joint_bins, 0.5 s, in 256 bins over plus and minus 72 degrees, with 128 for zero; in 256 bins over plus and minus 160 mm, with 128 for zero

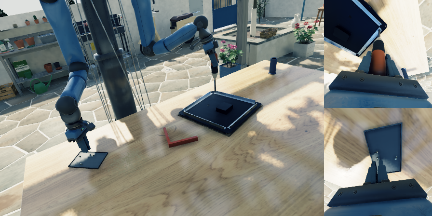R joints 20 -7 95 0 -87 112, 368 -320 802, 0 -1 -100, 75 -66 1, 8. L joints 43 -8 123 -1 -98 1, 338 463 965, 20 22 -95, -70 72 2, 39. Torso joints 776. Base. Camera 1183 -272 1342, -80 35 -49, 47 87 -16

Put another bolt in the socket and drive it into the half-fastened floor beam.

130 130 118 129 135 117 24 128 128 127 128 129 128 80 128 128 128 128
